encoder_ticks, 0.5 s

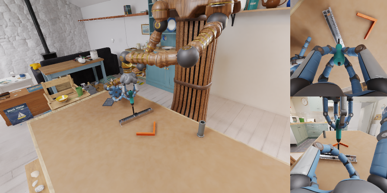R joints 76 27 -72 69 115 -97 34, 585 -263 160, 9 100 0, 70 -6 -71, 4, tips 0 -11 163, 146 0 158, 0 12 163, -146 0 158. L joints 12 75 -94 95 75 -87 5, 598 -118 233, -1 -1 -100, -19 98 0, 29, tips 0 25 178, 23 0 178, -1 -24 178, -26 1 178. Torso joints 454. Base. Camera 1161 658 737, -59 -65 -49, -71 70 -7
2915,2357,1231,2827,3355,948,2430,4,0,-11,163,146,0,158,0,12,163,-146,0,158,2186,2899,973,3127,2897,1062,2099,29,0,25,178,23,0,178,-1,-24,178,-26,1,178,454,0,0,2048

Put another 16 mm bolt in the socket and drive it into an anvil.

2916,2356,1231,2829,3355,948,2431,4,0,-11,163,146,0,158,0,12,163,-146,0,158,2185,2901,967,3125,2899,1069,2100,14,-5,-7,157,-14,2,151,1,18,147,15,2,150,453,0,0,2048
